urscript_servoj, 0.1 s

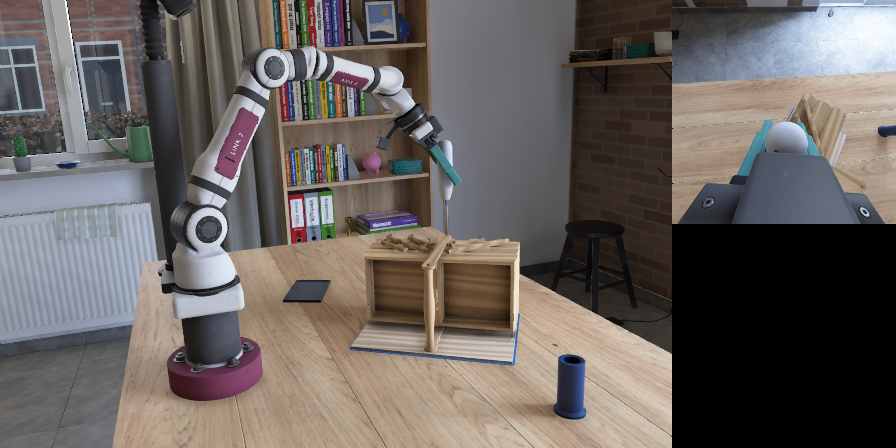R joints -19 25 79 -36 56 25, 540 121 306, 54 -10 -84, -17 -98 0, 33. Camera -18 -1036 523, 24 94 -23, 96 -26 -6
servoj([-0.3393, 0.4360, 1.3852, -0.6300, 0.9723, 0.4387])
rq_move(148)

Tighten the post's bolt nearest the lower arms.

servoj([-0.3363, 0.4361, 1.3944, -0.6239, 0.9627, 0.4390])
rq_move(253)
